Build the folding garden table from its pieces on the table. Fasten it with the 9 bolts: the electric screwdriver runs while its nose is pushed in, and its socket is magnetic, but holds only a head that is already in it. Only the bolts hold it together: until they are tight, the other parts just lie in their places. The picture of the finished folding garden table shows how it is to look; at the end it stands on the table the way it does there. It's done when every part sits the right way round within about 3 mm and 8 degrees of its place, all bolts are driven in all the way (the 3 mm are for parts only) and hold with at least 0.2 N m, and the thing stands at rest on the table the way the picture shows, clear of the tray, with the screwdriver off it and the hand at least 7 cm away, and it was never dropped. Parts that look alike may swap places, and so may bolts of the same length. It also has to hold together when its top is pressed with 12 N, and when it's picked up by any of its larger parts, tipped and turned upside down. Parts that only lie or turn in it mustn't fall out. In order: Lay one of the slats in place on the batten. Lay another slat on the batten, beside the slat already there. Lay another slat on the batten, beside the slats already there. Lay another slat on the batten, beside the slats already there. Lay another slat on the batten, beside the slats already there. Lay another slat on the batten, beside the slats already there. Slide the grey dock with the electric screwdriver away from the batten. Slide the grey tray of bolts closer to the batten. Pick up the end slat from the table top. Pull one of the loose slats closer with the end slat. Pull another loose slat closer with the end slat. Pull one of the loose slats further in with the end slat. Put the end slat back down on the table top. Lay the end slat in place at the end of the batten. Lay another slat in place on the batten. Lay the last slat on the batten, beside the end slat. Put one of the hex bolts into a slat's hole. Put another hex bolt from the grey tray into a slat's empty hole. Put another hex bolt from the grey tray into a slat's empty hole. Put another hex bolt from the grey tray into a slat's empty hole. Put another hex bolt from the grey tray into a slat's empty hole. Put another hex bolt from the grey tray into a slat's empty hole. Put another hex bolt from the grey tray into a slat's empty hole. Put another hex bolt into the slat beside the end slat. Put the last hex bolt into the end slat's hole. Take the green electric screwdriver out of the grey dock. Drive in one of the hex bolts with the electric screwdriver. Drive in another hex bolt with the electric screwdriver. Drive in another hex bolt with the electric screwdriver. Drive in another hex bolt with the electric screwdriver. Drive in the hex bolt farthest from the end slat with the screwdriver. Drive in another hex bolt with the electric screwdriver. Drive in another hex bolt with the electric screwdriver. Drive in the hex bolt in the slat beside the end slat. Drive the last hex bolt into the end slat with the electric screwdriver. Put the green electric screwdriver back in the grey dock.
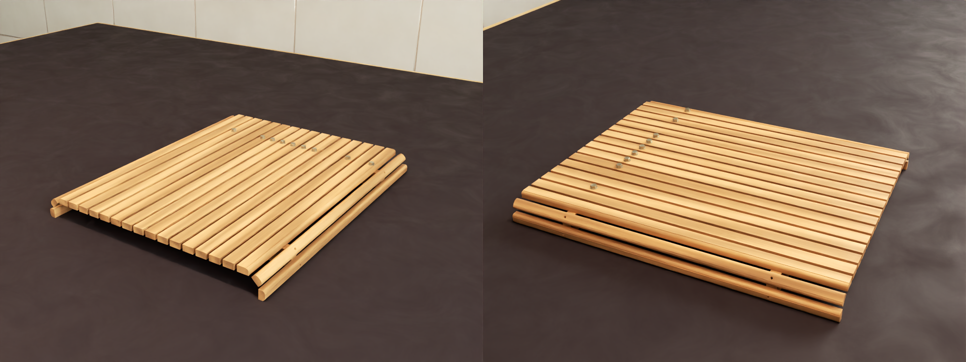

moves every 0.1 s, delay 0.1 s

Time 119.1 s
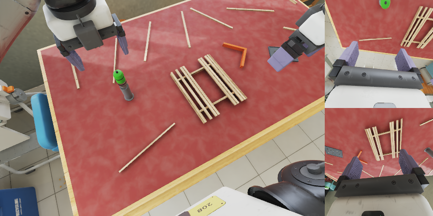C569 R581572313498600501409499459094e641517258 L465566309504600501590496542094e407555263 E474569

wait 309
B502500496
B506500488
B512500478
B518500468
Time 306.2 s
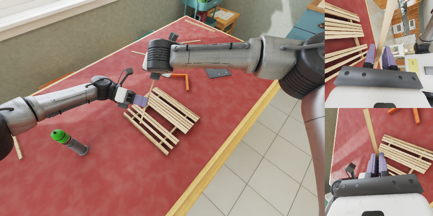C557 R495596356491580559594527479006e575546301 L485615330595523479506421440021e402571275 E491557

hold
hold
hold
hold
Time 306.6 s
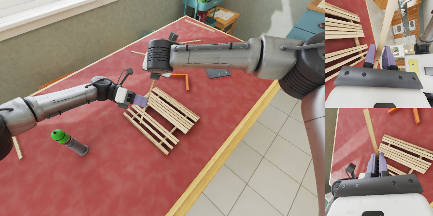C557 R495596356491580559594527479006e575546301 L485615330595523479506421440014e402571275 E491557

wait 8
R500500500500500500514
R500500500500500500509
hold
hold
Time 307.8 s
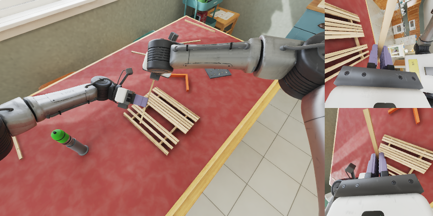C557 R495596356491580559594527479006e575546301 L485615330595523479506421439010e402571275 E491557

hold
hold
R500499500500500500535
R500496499
R502492498498500500500
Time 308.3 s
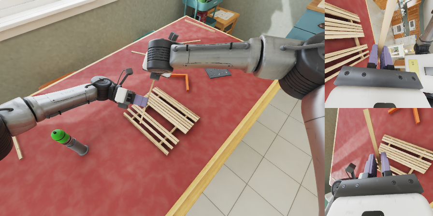C557 R495596356491580559594527479015e575546301 L485615330595523479506421440010e402571275 E491557

R505486502492498501500
R507481508485496503500
R510478515480495504500
R510478519478494505500
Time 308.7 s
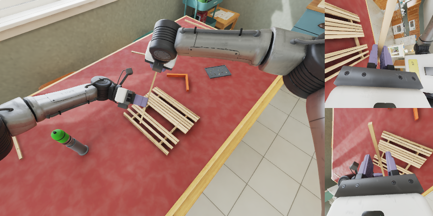C557 R497589357487588547594526478039e577544301 L485615330595523479506421440010e402571275 E491557

R508482516481494504500
R504489510487496503500
R502495505494498502500 L500500500
hold
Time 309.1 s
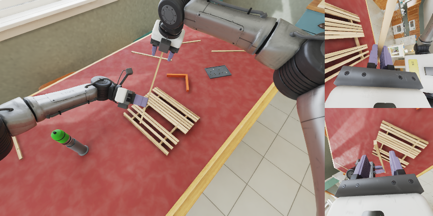C557 R500583363479595523594526478050e574547302 L485615330595523479506421440010e402571275 E491557

hold
hold
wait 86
R500499499
R501496496
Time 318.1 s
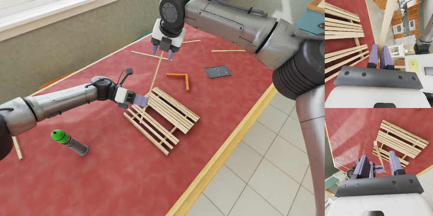C557 R500582364479595523594526479050e574547302 L485615330595523479506421440010e402571275 E491557

R505493492499501500500
R511493487498503500500
R519497481497507500500e524492494
R528504474496511500500
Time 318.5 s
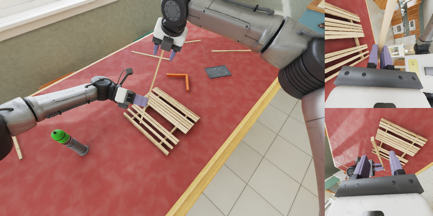C557 R502580360479595522594526476050e577545301 L485615330595523479506421440010e402571275 E491557

R536511470494514501500 L501500500502501500500
R542516468493515501500 L502501499506502501500
R544518468493516501500e546503483 L505502499514504501500
R543518469494516501500 L508503499524508502500e505495503
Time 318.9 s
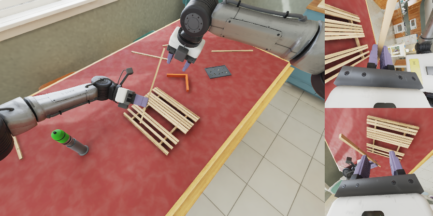C557 R516584349482597519587524458050e594545296 L486616330595524479506423437010e402571275 E491557

R542519469494516500500 L511505499532512503500
R543521468494517500500 L513506499537515504500
R544524467493518500500 L513508498540517504500
R544525467493518500500 L512509498541519504500
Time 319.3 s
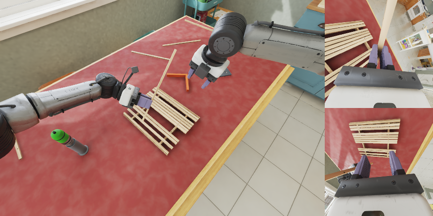C557 R534591336485598516574521437050e612547288 L490617330590537478496457410010e404569276 E491557

R543525468494517499500e537511473 L512509498541521504500
R541524470495516499500 L512510499540524504500
R540523471495516499500 L511511499539525505500
R540525471494517499500 L510512500538527505500
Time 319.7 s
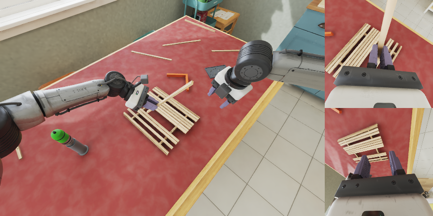C557 R551601323489599511556515419050e628552277 L495621329581555479467513406010e408568278 E491557

R540525471495517499500 L510512499537529505500
R539525473496516499500 L509513499535530505500
R539526475496516499500 L509513498534531505500
R541526476495517498500 L509512498532533506500
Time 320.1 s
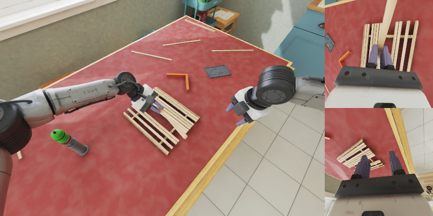C557 R568611311492599507535509407050e640559263 L499626329568571483433551446010e412568280 E491557

R542526475496517498500 L508511499530534506500
R541528473496517498500 L508508500529536507500e516494505
R538528472496516498500 L507506499528537507500
R531524474497514498500 L507502499526538507500
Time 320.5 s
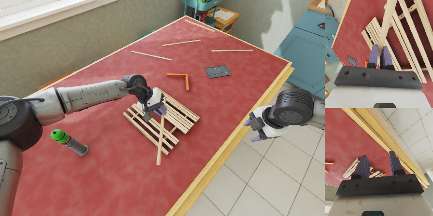C557 R585623301496600503511503401050e650567247 L502631329554583488417555510010e418568282 E491557

R524519478498511498500 L507501499524539507500
R516513484498508499500 L506499500522540508500
R510508490499505499500 L506500500520541508500
R505504496 L506500500518542508500e519492504
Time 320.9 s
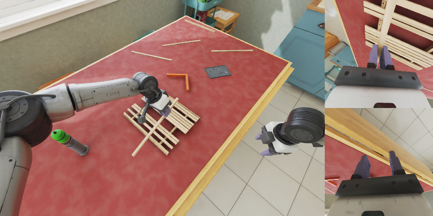C557 R596632291498600499494499400050e654571235 L505632328539592493436532570010e425566284 E491557

Re500501499 L506504499517542509500
L505510500515543509500
L504520499512543510500
L505526500511544510500
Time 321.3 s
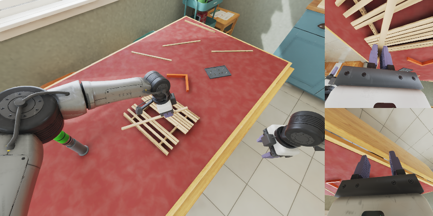C557 R597633290499600499492499400050e654572233 L508634328524597497489506599010e433565286 E491557

L506533500509543510500
R500500500 L505533500507540509500e525514502
L503529499505533508500
L502519500503523506500
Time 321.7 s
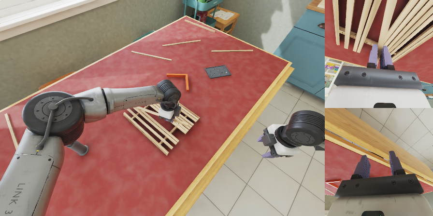C557 R597633290499600499493499400050e654572233 L510646328509600500548496587010e443571287 E491557

L501511500501514504500
hold
hold
L500500500500500500500
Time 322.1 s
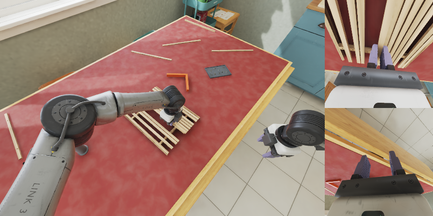C557 R597632290499600499493499400050e654571233 L511652328503600501568497573010e447573287 E491557

L500500500
hold
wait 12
L500501500
L500502500501500500500
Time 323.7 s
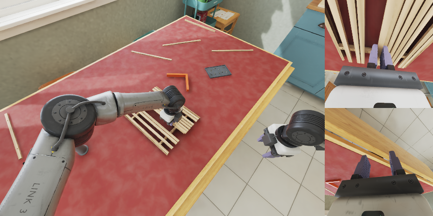C557 R597632290498600499493499400050e654571233 L511651328503600501568497573010e447573287 E491557

L500504500
L501505500
L501507500500500499500
L501507500
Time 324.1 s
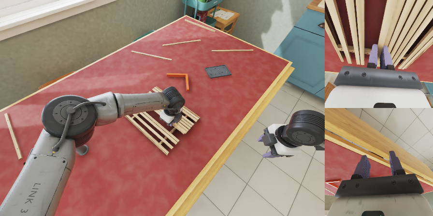C557 R597632290498600499493499400050e654571233 L511653328503600502568497573010e448574287 E491557

L500505500
L500503500
hold
hold
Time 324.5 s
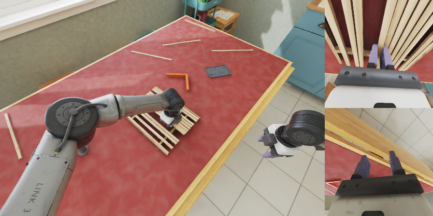C557 R597632290498600499493499400050e654571233 L511655328504600502568496573010e448576287 E491557

hold
hold
hold
hold
hold
hold
hold
hold
hold
hold
hold
L500500499
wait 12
L500500499500500500515
L500500499500500500505
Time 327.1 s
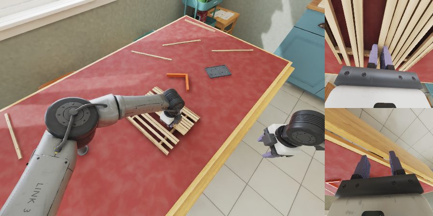C557 R597632290498600499493499400050e654571233 L511655327504600502568496573010e448576287 E491557

hold
hold
L500499500
L500495500
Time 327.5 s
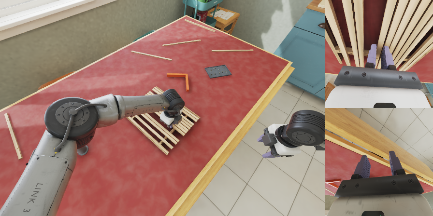C557 R597632290498600499493499400050e654571233 L511655327504600502568496573015e448575287 E491557

L500488500
L499480500
L499473500
L500475501
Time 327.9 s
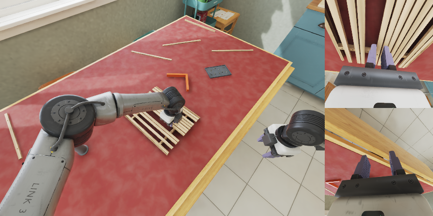C557 R597632290498600499493499400050e654571233 L511651327504600502568496573015e446572287 E491557

L500482500
L501491500
L500497500
hold
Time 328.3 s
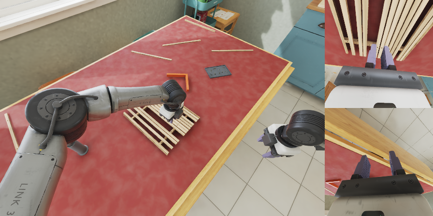C557 R597632290498600499493499400050e654571233 L511643327504600502568496573015e445568287 E491557

hold
L500500500
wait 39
B505504500
B516512500
B528520500
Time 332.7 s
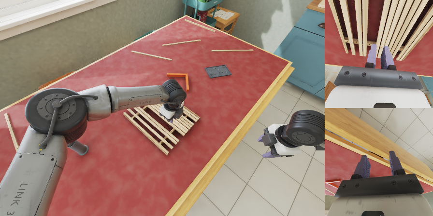C557 R597632290499600499493499400050e654571233 L511643327504600502568496573015e444567287 E491557

B534524500
B532523500
B521515500
hold
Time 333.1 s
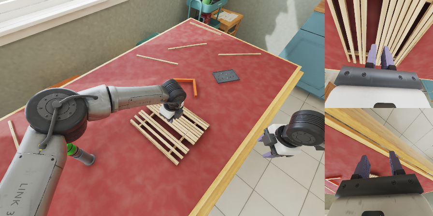C556 R594632294498600500492499400050e651571235 L508642332504600502568496573015e442568291 E491557

hold
hold
hold
hold
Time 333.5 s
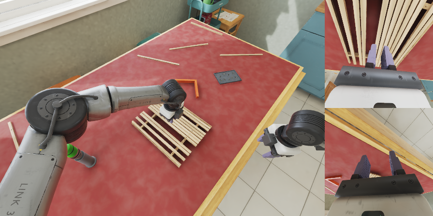C556 R595632293499600499493499400050e652571236 L509643329504600502568496574015e443567289 E491557

hold
hold
hold
hold
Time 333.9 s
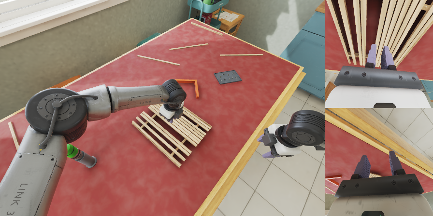C556 R595632293499600499493499400050e652571236 L508642330504600502568496574015e443567289 E491557

hold
hold
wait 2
E502500
E516499
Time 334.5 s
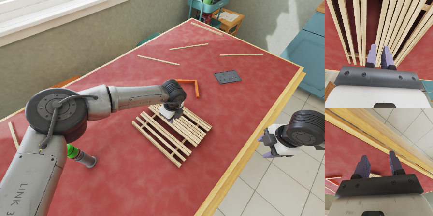C556 R595632293498600499493499400050e652571236 L508642330504600502568496574015e443567289 E491557

E542498
E576497
E608495
E634494
